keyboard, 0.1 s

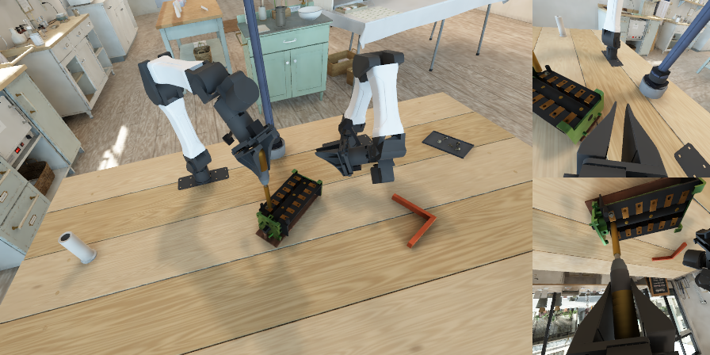R -59 451 479, 49 76 -42, 65 0 76, 30. L 114 547 648, -90 36 25, 29 4 96, 16. Camera 682, -8 70 71, 99 11 0

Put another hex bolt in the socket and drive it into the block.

R> r2 x5
